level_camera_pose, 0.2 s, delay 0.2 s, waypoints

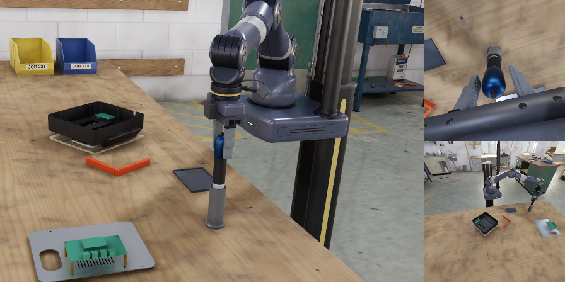R 60 468 1276, 2 100 1, 38 0 -93, 52. Base. Camera 664, 3 33 94, 100 -8 0
R515617569502600501538500407052 B500500500

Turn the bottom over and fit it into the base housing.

R515605569502600500538500407052
